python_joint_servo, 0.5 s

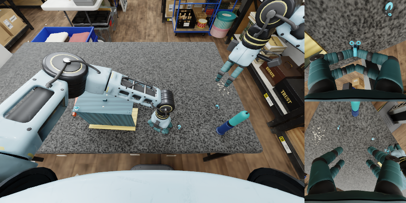R joints 87 64 -74 107 -87 103 88, 452 -291 1099, 0 0 -100, -71 71 0, 56, tips 18 -36 131, 19 36 131, -19 36 131, -19 -36 131. L joints 85 2 -118 93 -90 66 -31, 333 -34 847, -11 7 -99, -52 -86 0, 3, tips 18 9 109, 19 -10 109, -19 -6 108, -19 6 108. Torso joints 760. Base. Head 0 58. Camera 123 -2 1445, 53 0 -85, 0 -100 0
right.servo_j([1.523, 1.118, -1.289, 1.867, -1.518, 1.804, 1.537])
right.gripper.move(0.056)
right.move_thumb(0.018, -0.036, 0.131)
right.move_index(0.019, 0.036, 0.131)
right.move_middle(-0.019, 0.036, 0.131)
right.move_ring(-0.019, -0.036, 0.131)
left.servo_j([1.486, 0.038, -2.058, 1.617, -1.569, 1.146, -0.535])
left.gripper.move(0.003)
left.move_thumb(0.018, 0.009, 0.109)
left.move_index(0.019, -0.010, 0.109)
left.move_middle(-0.019, -0.006, 0.108)
left.move_ring(-0.019, 0.006, 0.108)
torso.move(0.760)
base.move(0.000, 0.000, 0.000)
head.move(0.001, 1.013)

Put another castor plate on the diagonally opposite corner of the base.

right.move_middle(-0.019, 0.037, 0.131)
left.servo_j([1.686, 0.273, -1.934, 1.742, -1.425, 1.332, -0.913])
left.gripper.move(0.000)
left.move_thumb(0.018, 0.005, 0.106)
left.move_index(0.019, -0.004, 0.105)
left.move_middle(-0.019, -0.003, 0.105)
left.move_ring(-0.019, 0.003, 0.105)
